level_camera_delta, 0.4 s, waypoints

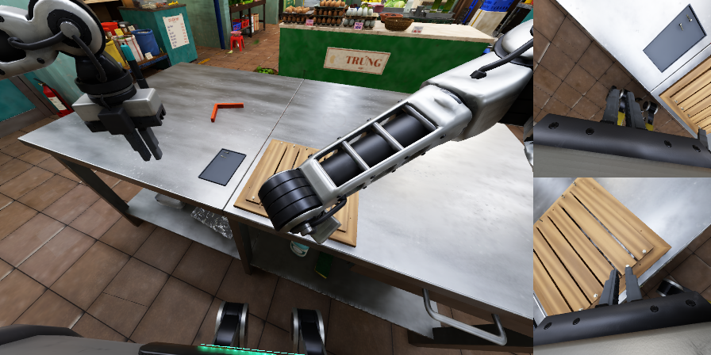R 108 357 208, 39 83 40, 62 8 -78, 12. L -242 251 291, 0 100 0, 98 0 18, 12. Base. Head 4 48. Camera 1182, 0 75 66, 100 0 0

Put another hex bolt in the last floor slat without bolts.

R449496558508520540501 L500500500 B500500500 E499500
